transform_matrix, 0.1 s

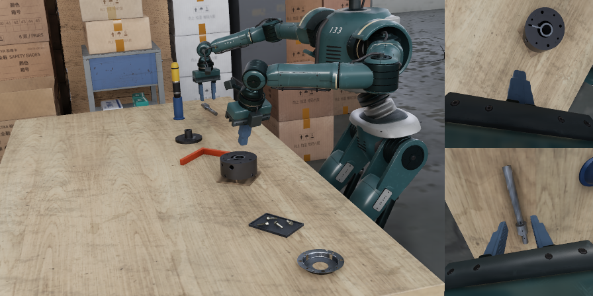R 395 -639 62, 0 0 -100, 99 12 0, 42. L 502 301 169, 9 -37 -92, -97 -23 0, 0. Base. Camera 894 1738 660, -21 -92 -32, -97 24 -6
right matrix: -0.124 0.992 -0.002 0.395 0.992 0.124 -0.001 -0.639 -0.001 -0.002 -1.000 0.062; gripper: 0.042
left matrix: 0.211 -0.973 0.093 0.502 -0.898 -0.231 -0.374 0.301 0.385 -0.005 -0.923 0.169; gripper: 0.000
base: 0.000 0.000 0.000

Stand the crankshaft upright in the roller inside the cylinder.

right matrix: -0.124 0.992 -0.002 0.395 0.992 0.124 -0.002 -0.638 -0.001 -0.002 -1.000 0.060
left matrix: 0.211 -0.973 0.093 0.502 -0.898 -0.231 -0.374 0.301 0.385 -0.005 -0.923 0.168
